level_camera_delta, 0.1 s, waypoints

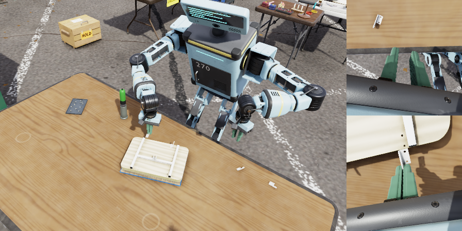R -56 1025 1045, 0 100 0, -97 0 22, 1. L 381 928 937, 0 100 1, -64 0 77, 20. Base. Camera 1094, 5 65 76, 100 -7 0

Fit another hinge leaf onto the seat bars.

R500499500500500500499 L500500500 B500500500
